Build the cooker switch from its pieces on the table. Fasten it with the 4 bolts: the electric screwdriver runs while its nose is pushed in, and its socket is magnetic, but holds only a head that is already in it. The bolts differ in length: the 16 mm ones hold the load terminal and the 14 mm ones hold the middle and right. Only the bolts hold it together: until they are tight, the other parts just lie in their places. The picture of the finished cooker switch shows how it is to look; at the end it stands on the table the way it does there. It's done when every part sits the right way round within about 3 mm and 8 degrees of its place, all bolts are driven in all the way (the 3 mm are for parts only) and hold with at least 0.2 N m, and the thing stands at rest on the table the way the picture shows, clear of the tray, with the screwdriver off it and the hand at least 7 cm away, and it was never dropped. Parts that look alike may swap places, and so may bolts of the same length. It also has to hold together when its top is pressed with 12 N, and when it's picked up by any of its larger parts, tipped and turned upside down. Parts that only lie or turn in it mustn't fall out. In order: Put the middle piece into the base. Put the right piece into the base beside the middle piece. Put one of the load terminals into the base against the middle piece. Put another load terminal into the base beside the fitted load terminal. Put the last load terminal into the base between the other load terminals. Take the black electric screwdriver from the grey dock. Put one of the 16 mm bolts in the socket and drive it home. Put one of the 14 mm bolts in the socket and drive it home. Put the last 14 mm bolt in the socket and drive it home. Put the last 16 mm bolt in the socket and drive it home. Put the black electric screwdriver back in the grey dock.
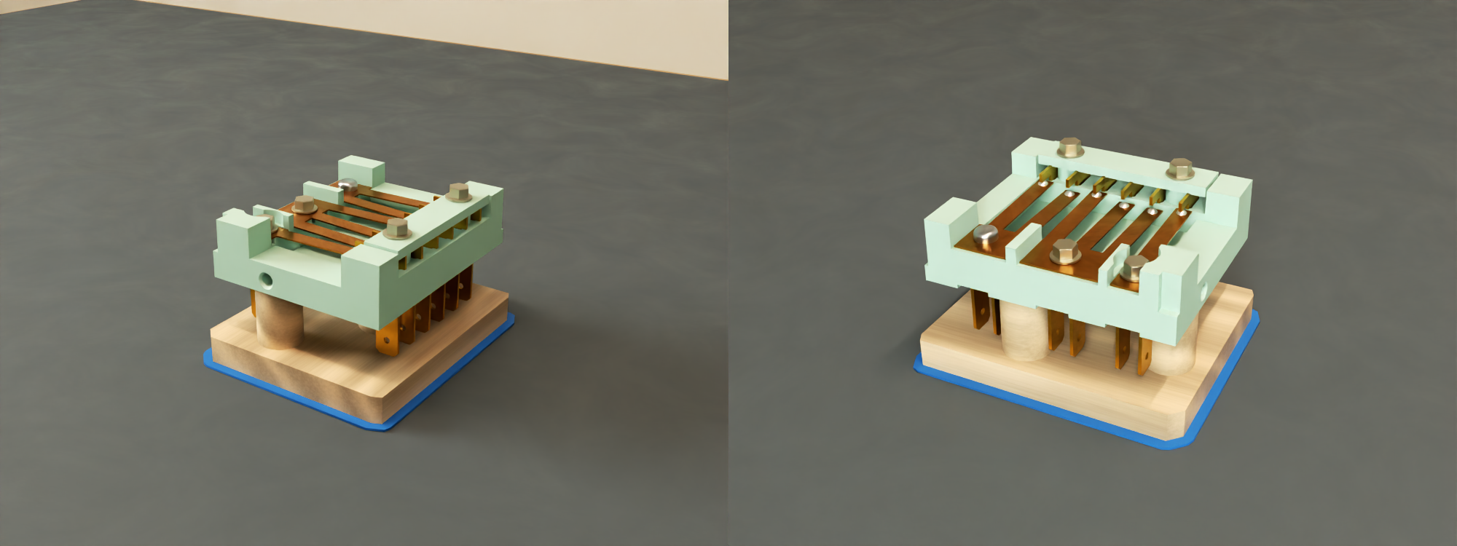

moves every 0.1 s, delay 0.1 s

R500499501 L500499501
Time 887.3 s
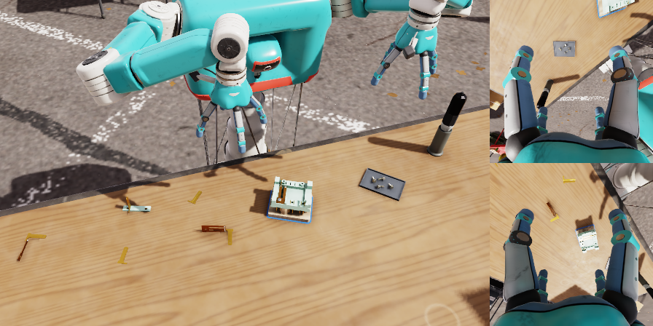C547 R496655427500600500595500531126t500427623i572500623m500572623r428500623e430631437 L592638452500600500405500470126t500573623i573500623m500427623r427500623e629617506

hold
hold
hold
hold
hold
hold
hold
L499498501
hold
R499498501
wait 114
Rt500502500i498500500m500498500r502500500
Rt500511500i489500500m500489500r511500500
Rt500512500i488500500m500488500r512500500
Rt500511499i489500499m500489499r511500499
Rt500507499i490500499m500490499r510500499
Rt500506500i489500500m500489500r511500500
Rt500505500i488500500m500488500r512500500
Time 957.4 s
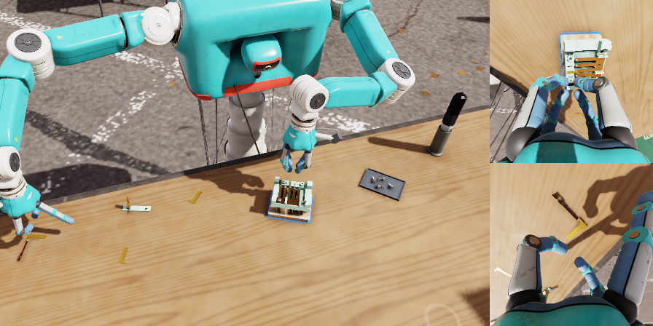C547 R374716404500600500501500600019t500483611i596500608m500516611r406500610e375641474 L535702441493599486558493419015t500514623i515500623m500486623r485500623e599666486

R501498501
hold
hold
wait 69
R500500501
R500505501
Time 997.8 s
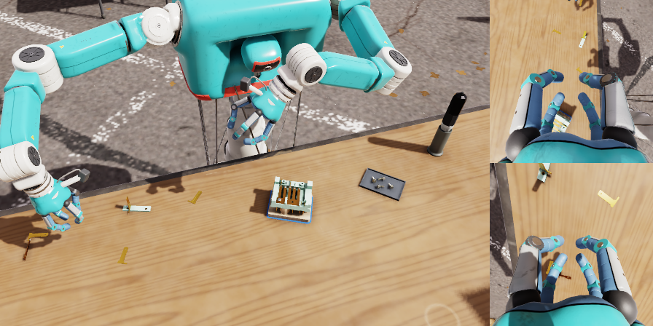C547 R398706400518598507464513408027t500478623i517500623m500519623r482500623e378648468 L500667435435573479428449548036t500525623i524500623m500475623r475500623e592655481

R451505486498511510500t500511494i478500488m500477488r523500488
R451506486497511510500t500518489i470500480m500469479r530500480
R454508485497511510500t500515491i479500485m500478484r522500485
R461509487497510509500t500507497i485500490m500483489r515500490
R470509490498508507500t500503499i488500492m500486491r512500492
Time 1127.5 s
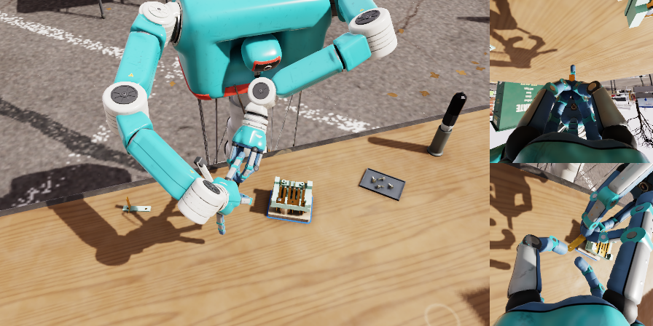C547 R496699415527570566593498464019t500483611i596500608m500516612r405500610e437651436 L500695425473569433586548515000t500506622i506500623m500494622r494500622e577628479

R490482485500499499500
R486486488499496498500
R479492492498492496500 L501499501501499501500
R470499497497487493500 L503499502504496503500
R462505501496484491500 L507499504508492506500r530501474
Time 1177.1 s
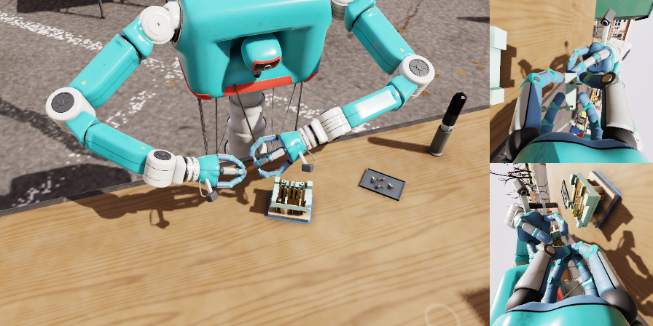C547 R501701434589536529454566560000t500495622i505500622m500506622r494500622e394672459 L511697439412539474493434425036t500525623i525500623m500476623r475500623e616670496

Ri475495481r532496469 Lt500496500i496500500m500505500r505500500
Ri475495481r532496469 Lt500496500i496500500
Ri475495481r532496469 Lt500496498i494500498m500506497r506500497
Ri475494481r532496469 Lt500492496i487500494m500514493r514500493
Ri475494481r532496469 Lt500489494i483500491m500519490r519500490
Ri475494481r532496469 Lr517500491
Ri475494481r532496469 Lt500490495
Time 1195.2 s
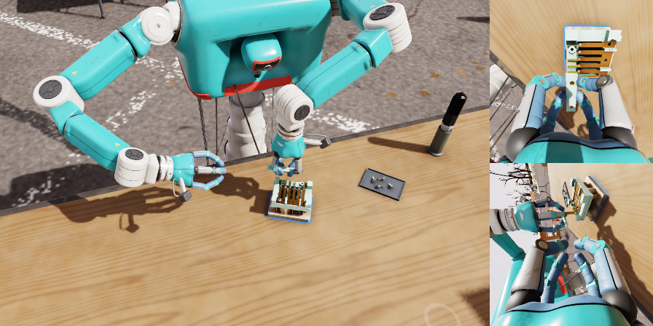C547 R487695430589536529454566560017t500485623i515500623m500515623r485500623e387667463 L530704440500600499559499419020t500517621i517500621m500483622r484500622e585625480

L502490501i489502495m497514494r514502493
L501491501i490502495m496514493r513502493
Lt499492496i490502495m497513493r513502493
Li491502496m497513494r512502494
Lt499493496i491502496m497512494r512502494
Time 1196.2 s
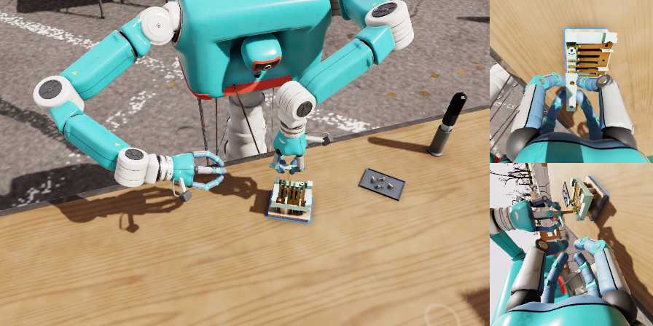C547 R487695430589536529454566560017t500485623i515500623m500515623r485500623e387667463 L531701440500600499559499419020t500517621i517500621m500483622r484500622e586624481

Lt499491496i489502495m496514493r514502493
Li489502495m496514493r514502493
Lt499492496i489502495m496514493r514502493
Lt499492496i490502495m496513493r513502493
Lt499492496i490502495m496513493r513502493
Lt499492496i490502495m496513494r513502494
Lt499492496i490502495m496513494r513502494
Li490502495m496513494r513502494
Li490502495m496513494r514502493
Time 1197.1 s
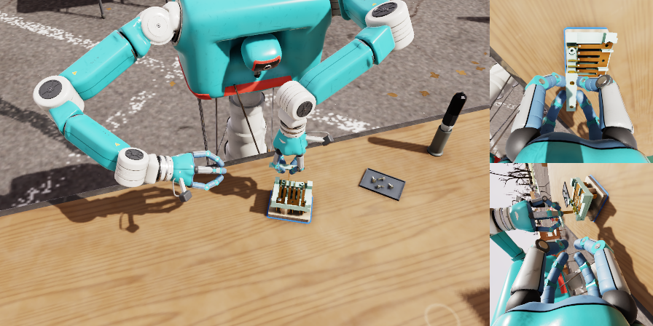C547 R487695430589536529454566559017t500485623i515500623m500515623r485500624e387667463 L531701440500600499559499419020t500517621i517500621m500483622r484500622e586624481

Lt499492496i490502495m496513494r514502493
Lt499492496i490502495m496513494r514502493
Lt499492496i490502495m496513494r514502493
Lt499492496i490502495m496513494r514502493
Lt499492496i490502496m496513494r514502493
Lt499492496i490502496m496513494r514502493
Lt499492496i490502496m496513494r514502493
Lt499492496i490502495m496513494r513502493
Lt499492496i490502495m496513494r513502494
Lt499492496i490502495m496513494r513502494
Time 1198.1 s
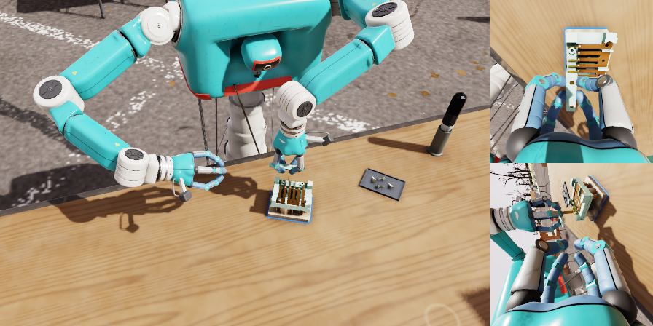C547 R487695430589536529454566559017t500485623i515500623m500515623r485500623e387667463 L531701440500600499559499419020t500517621i517500622m500483622r484500622e586624481

Lt499492496i490502495m496513494r513502494
Lt499492496i491502495m496513494r513502493
Lt499492496i491502495m496513494r513502493
Lt499492496i491502495m496513494r513502493
Lt499492496i490502496m496513494r514502493
Li489502495m496514493r514502492
Lt499491495i489502495m496514493r515502492
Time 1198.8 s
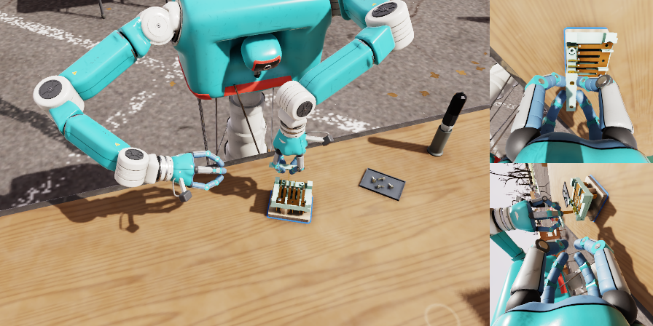C547 R487695430589536529454566559017t500485623i515500623m500515623r485500623e387667463 L531701440500600499559499419020t500517621i517500621m500483622r484500622e586624481

Li489502495m496514493r514502493
Lt499491496i489502495m496514493r513502494
Lt499491496i488502495m496515493r514502493
Lt499491496i488502495m496515493r515502492
Li489502494m496515492r515502492
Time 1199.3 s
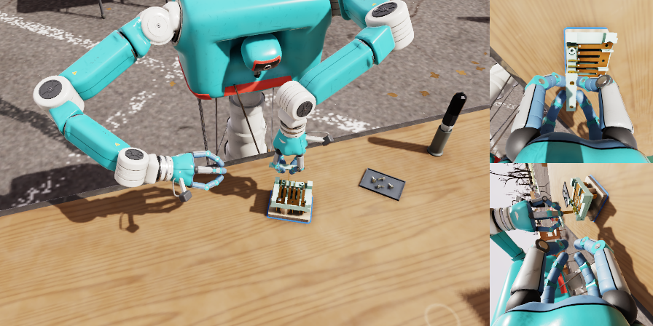C547 R487695430589536529454566559017t500485623i515500623m500515623r485500623e387667463 L531701440500600499559499419020t500517621i517500621m500483622r484500622e586624481

Lt499492496i489502495m496514493r514502493
Lt499492496i490502495m496513493r513502493
Li490502496m496513494r513502494
Li491502496m496513494r513502494
Li491502496m496513494r513502494
Lt499493496i490502495m496513494r512502494
Li491502496m496512494r512502494
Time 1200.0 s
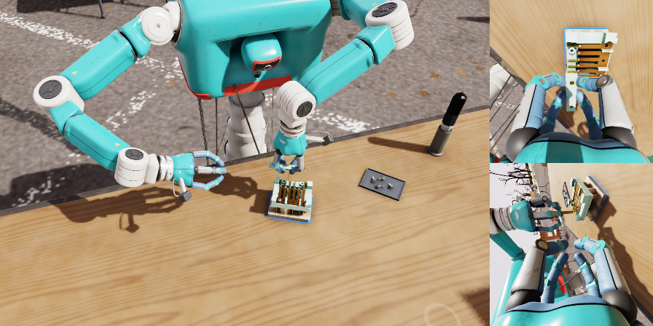C547 R487695430589536529454566559017t500485623i515500623m500515623r485500623e387667463 L531701440500600499559499419020t500517621i517500622m500483622r484500622e586624481

L501498500t499493496i491502495m496512494r512502494
L504498500t499492496i490502495m496513493r515502492
L509499499t499491496i489502495m496514493r516502492
L513499499t499490495i488502494m496515492r517502491
L514499499t499490495i488502494m496515492r516502491
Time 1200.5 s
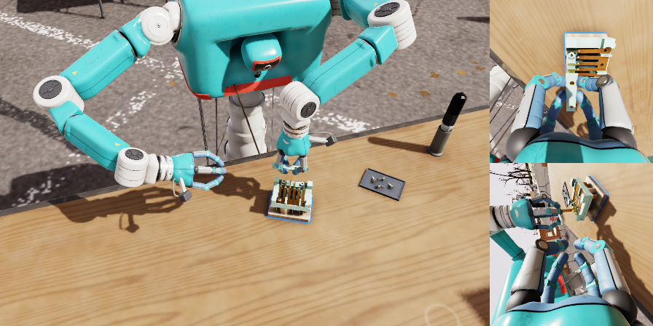C547 R487695430589536529454566559017t500485623i515500623m500515623r485500623e387667463 L534701439500600499559499419020t500517621i517500621m500483622r484500622e588624481

L512500499t499491495i488502494m496515492r515502492
L508501499t499491496i488502495m496515493r514502493
L504503500t499491496i488502495m496515493r514502493
L502504501i488502494m496515492r514502492
L501502501t499492496i489502495m496515493r514502493
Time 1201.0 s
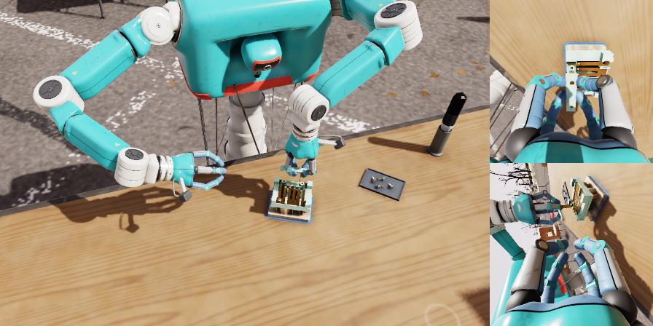C547 R487695430589536529454566560017t500485623i515500623m500515623r485500623e387667463 L538703439500600499559499419020t500517621i517500622m500483622r484500622e592625482

L501500501t499492496i489502495m496514493r514502493
Lt499492496i490502495m496514493r513502493
L501499500t499492496i490502495m496513493r513502493
L501499500t499492496i490502495m496513494r513502494
L501499501t499492496i490502495m496513494r513502494
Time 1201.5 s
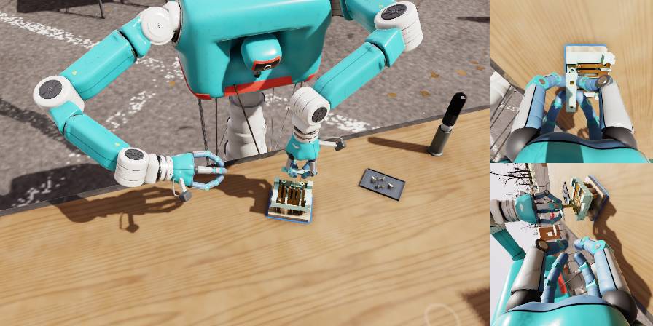C547 R487695430589536529454566559017t500485623i515500623m500515623r485500623e387667463 L539704439500600499559499419020t500517621i517500622m500483622r484500622e592625482

Lt499492496i490502495m496513494r513502494
L500499501t499492496i490502495m496513494r513502494
L500500500t499492496i490502495m496513494r513502494
L500500500t499492496i490502495m496513494r513502494
L499500501t499492496i490502495m496513494r513502494
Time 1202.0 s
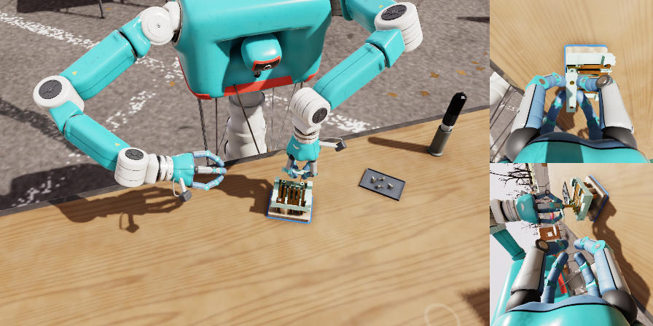C547 R487695430589536529454566559017t500485623i515500623m500515623r485500623e387667463 L539705439500600499559499419020t500517621i517500622m500483622r484500622e592626482

L499500501t499492496i490502495m496513494r513502494
Lt499492496i490502495m496513494r513502494
Li490502496m496513494r513502494
Li490502496m496513494r513502494
Lt499493496i491502495m496513494r513502494
Lt499493496i490502495m496512494r512502494
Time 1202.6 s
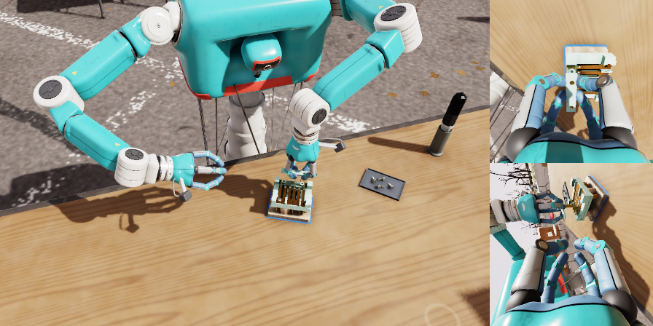C547 R487695430589536529454566559017t500485623i515500623m500515623r485500623e387667463 L539705439500600499559499419020t500517621i517500622m500483622r484500622e592626482

Lt499492496i490502495m496512494r512502494
Lt499491496i490502495m496514493r515502492
Lt499491496i489502495m496514493r516502492
Lt499491496i489502494m496514493r515502492
Lt499491496i489502494m496514493r514502493
Lt499492496i489502494m496514493r513502493
Lt499492496i490502495m496514493r513502493
Lt499492496i490502495m496513493r513502493
Lt499492496i490502495m496513493r513502493
Lt499492496i490502495m496513494r513502494
Lt499492496i490502495m496513494r513502494
Lt499491496i490502495m496513494r513502494
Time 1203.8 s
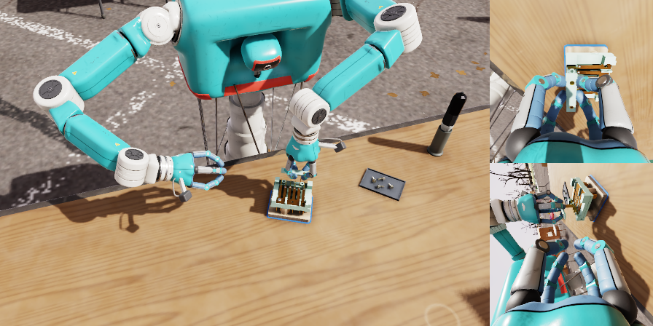C547 R487695430589536529454566559017t500485623i515500623m500515623r485500623e387667463 L539705439500600499559499419020t500517621i517500621m500483622r484500622e592626482

Lt499492496i490502495m496513494r514502493
Lt499492496i490502495m496513493r514502493
Lt499492496i490502495m496513493r513502493
Lt499492496i490502496m496513494r513502494
Lt499492496i490502496m496513494r513502494
Lt499491496i490502496m496513494r513502494
Lt499491496i490502495m496513494r514502493
Lt499492496i490502495m496513494r513502494
Lt499493496i490502495m496513494r513502494
Lt499493496i491502495m496512494r512502494
Lt499493496i491502495m496512494r512502494
Lt499492496i491502495m496513494r514502493
Lt499491495i489502494m496514493r516502491
Lt499490495i488502494m496515493r517502491
Lt499490495i488502494m496515492r517502491
Lt499490495i487502494m496516492r516502491
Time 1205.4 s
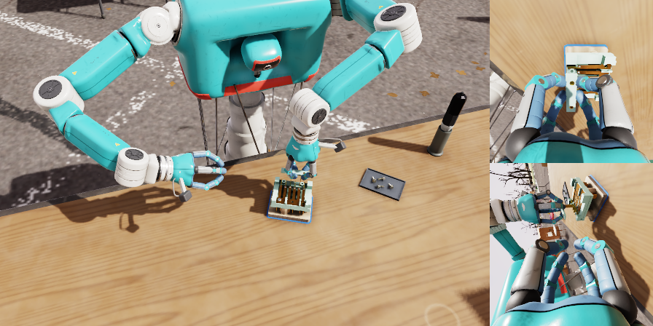C547 R487695430589536529454566559017t500485623i515500623m500515623r485500623e387667463 L539705439500600499559499419020t500516621i517500621m500483622r484500622e592626482

Lt499490495i487502494m496516492r515502492
Lt499490495i487502494m496516492r515502492
Lt499490495i487502494m496516492r515502492
Lt499490495i487502494m496516492r515502492
Lt499490495i487502494m496516492r515502492
Lt499491495i488502494m496516492r515502492
Li488502494m496515493r515502493
Li488502494m496515493r515502493
L499499501500499499500t499490495i488502493m496516492r515502492
L499501501500499498500t499490495i487502494m496516492r516502491
L499503500t499491496i487502494m495516492r516502492
L499506500i488502494m495516492r515502492
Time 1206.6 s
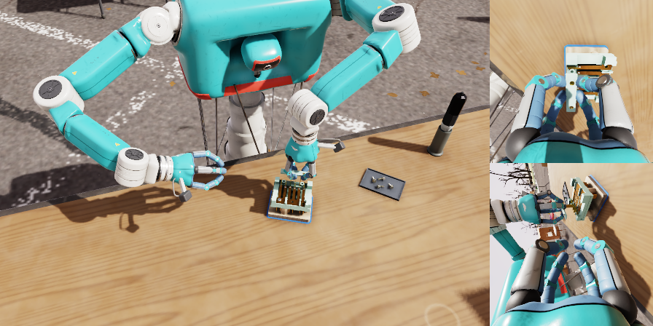C547 R487695430589536529454566559017t500485623i515500623m500515623r485500623e387667463 L539706439502600499559498420020t500516621i517500621m500483622r484500622e591626481

L500507501t499490495i488502494m496516492r515502492
L500507501t499490495i488502494m495515492r515502492
L500507501t499491495i488502494m495515492r514502492
L500506501t499491496i488502495m495515493r514502493
L500505500t499492496i489502495m495515493r514502493
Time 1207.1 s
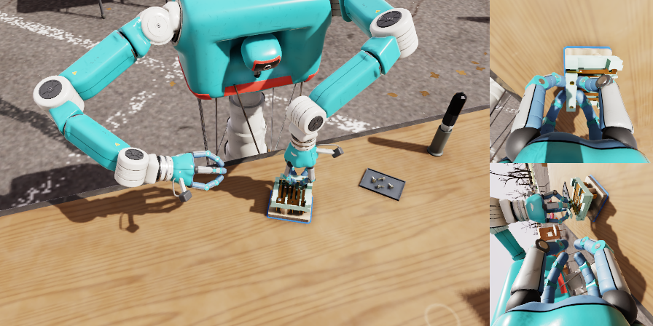C547 R487695430589536529454566559017t500485623i515500623m500515623r485500623e387667463 L539711439502600499559498420020t500516621i517500621m500483622r484500622e590629481

L500504500t499491496i488502495m495515493r514502493
L500502501t499491495i488502494m495515492r514502493
L500500501t499491495i489502494m495514492r514502493
Lt499492496i489502494m495514493r514502493
Lt499492496i489502494m495514493r513502493
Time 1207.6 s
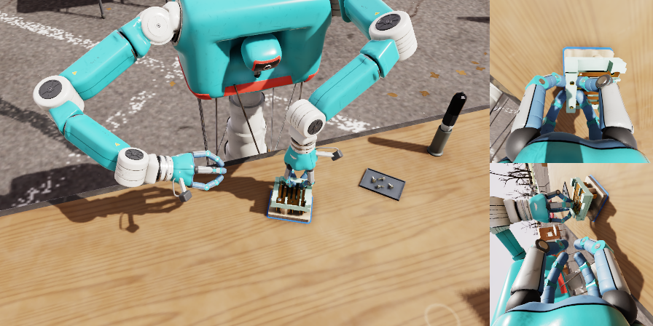C547 R487695430589536529454566559017t500485623i515500623m500515623r485500623e387666463 L539713438502600499559498420020t500516621i517500621m500483622r484500622e590631480

Lt499491496i489502495m495515493r514502493
Lt499491495i488502494m495515492r515502492
Lt499490495i488502494m495515492r515502492
Lt499490495i488502494m495515492r515502493
Lt499491495i488502494m495515492r515501493
Lt499491495i488502494m495515492r515501493
Lt499491495i488501494m495515492r515501492
Lt499491495i488501494m495515492r515501492
Lt499490495i487501494m495516492r515501492
Lt499490495i487501493m495516492r516501492
Lt499490495i487501493m495516492r516501492
Lt499490495i487501493m495516492r516501492
Lt499490495i487501493m495516491r516501492
Lt499490495i487501494m495516492r516501492
Lt499490495i487501494m495516492r516501492
Lt499490495i487501494m495516492r516501492
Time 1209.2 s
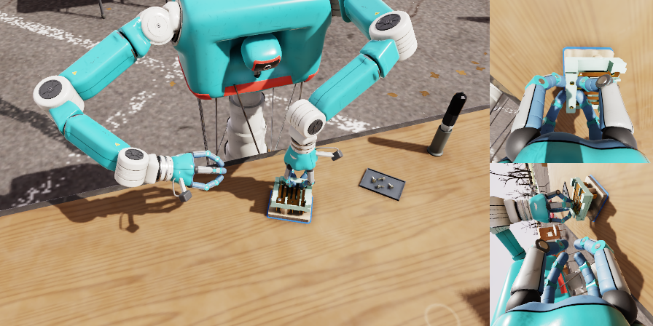C547 R487695430589536529454566559017t500485623i515500623m500515623r485500623e387667463 L539713438502600499559498420020t500516621i517500621m500483622r484500622e590631480

Lt499490495i487501493m495516492r516501492
Lt499490495i487501493m495516492r516501492
Lt499490495i487501493m495516492r516501492
Lt499490495i487501493m495516491r516501492
Lt499490495i487501493m495516491r516501492
Lt499490495i487501494m495516492r516501492
Lt499490495i487501494m495516492r516501492
Lt499490495i487501493m495516492r516501492
Lt499490495i487501493m495516492r516501492
Lt499490495i487501493m495516492r516501492
Lt499490495i487501494m495516492r516501492
Lt499490495i487501494m495516492r516501492
Lt499490495i487501494m495516492r516501492
Lt499490495i487501493m495516491r516501492
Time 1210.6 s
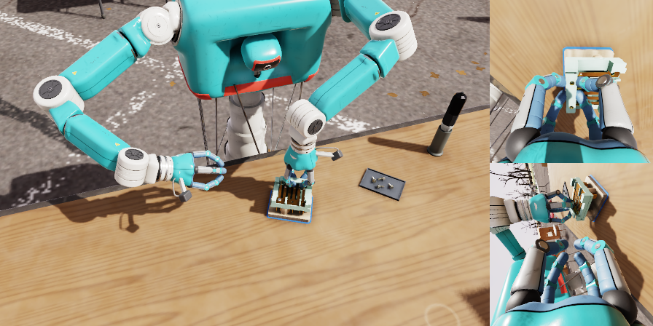C547 R487695430589536529454566559017t500485623i515500623m500515623r485500623e387667463 L539713438502600499559498420020t500516621i517500621m500483622r484500622e590631480

Lt499490495i487501493m495516492r516501492
Lt499490495i487501493m495516492r516501492
Lt499490495i487501494m495516492r516501492
Lt499490495i487501493m495516491r516501492
Lt499490495i487501493m495516491r516501492
Lt499490496i487501494m495516492r516501492
Lt499490496i487501494m495516492r516501492
Lt499490495i487501494m495516492r516501492
Lt499491495i487501494m495516492r515501492
Lt499491495i489501494m495515493r514501493
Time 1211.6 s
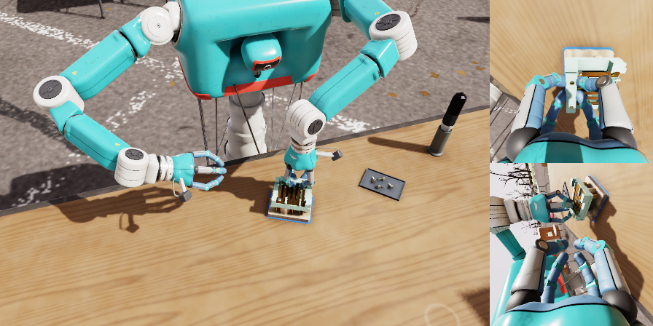C547 R487695430589536529454566559017t500485623i515500623m500515623r485500623e387667463 L539713438502600499559498420020t500516622i517500621m500483621r484500622e590631480

Lt499492496i489501495m495514494r513501494
Lt499492496i490501495m495513494r513501494
Lt499492496i490501495m495514493r513501494
Lt499492496i490501495m495514493r513501494
Lt499493496i490501495m495514493r513501494
Lt499493496i490501495m495513493r512501494
Lt499492496i490501495m495513493r512501494
Lt499491496i490501495m495514493r513501494
Lt499491495i489501494m495515492r514501493
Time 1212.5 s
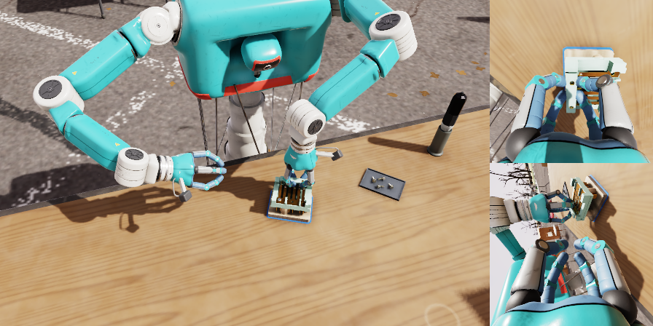C547 R487695430589536529454566559017t500485623i515500623m500515623r485500623e387667463 L539713438502600499559498420020t500517621i517500621m500483622r484500622e590631480

Lt499491495i488501494m495515492r515501493
Lt499491495i488501494m495515492r514501493
Lt499491495i488501494m495515492r515501492
Lt499490495i488501494m495516492r515501492
Lt499490495i487501494m495516492r516501492
Li487501494m497516492r515501493
Lt500495498i494501498m498508497r507501497
Lt500501500i501500500m500500501r500500501
Lt500502500i502500500m500499500r498500500
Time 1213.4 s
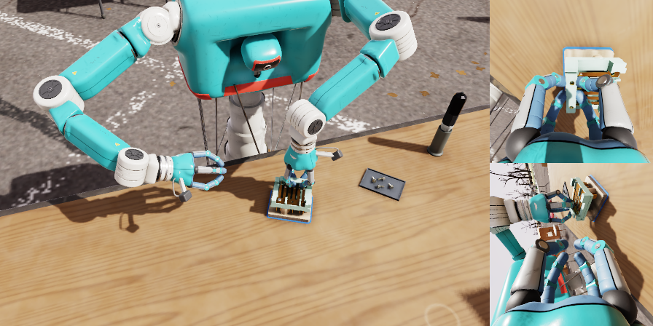C547 R487695430589536529454566559017t500485623i515500623m500515623r485500623e387667463 L539713438502600499559498420021t500517621i517500622m500483622r484500622e590631480

Lt500503500i503500500m500498500r497500500
Lt500503500i503500500m500497499r496500500
Lt500506501i506500500m500494500r493500500
Lt500508501i506500501m500492500r491500501
Lt500510502i505500501m500494501r493500501
